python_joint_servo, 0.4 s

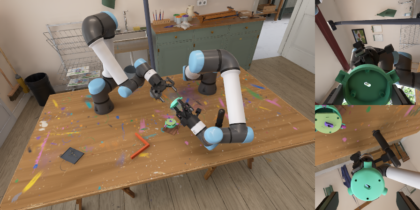R joints 48 9 139 211 106 -142, 361 17 241, 78 46 -43, -25 85 46, 85. L joints 13 52 74 4 52 69, 427 48 213, -78 -45 44, -38 -21 -90, 70. Camera 1172 -193 853, -77 13 -63, 21 98 -6
right.servo_j([0.843, 0.150, 2.421, 3.680, 1.858, -2.471])
right.gripper.move(0.085)
left.servo_j([0.221, 0.916, 1.289, 0.062, 0.912, 1.196])
left.gripper.move(0.070)

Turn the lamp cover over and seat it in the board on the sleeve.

right.servo_j([0.810, 0.226, 2.364, 3.693, 1.826, -2.481])
left.gripper.move(0.060)
